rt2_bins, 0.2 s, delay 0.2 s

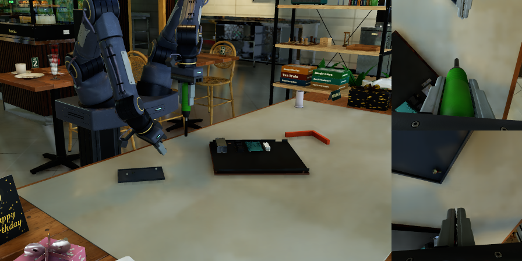R 431 -163 57, -2 61 -79, -99 9 9, 2. L 439 -50 212, -1 -1 -100, -100 1 1, 31. Base. Camera 1395 -1073 546, -63 71 -30, 75 67 1

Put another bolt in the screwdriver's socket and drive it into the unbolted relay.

0 130 146 124 165 121 131 254 128 128 125 128 127 128 254 128 128 128
